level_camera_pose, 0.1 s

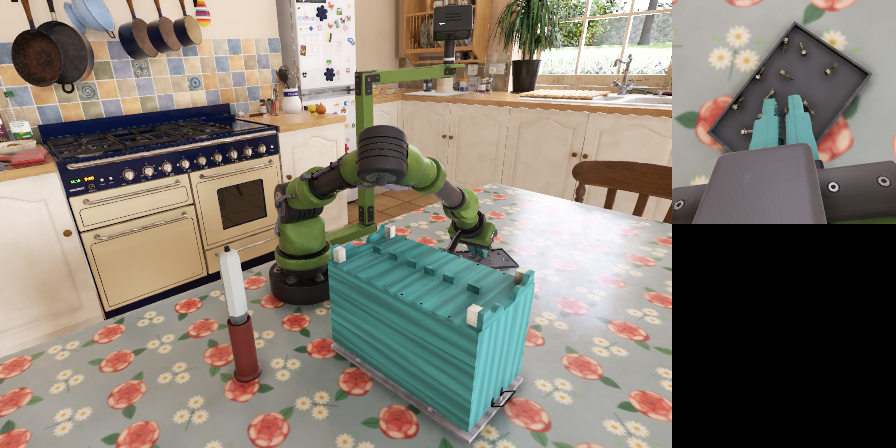R 338 468 898, 42 77 49, 76 0 -64, 10. Camera 500, -2 39 92, 100 5 0
R585617475542577549576500436010

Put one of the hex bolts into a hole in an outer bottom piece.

R585619475542577549576500436010
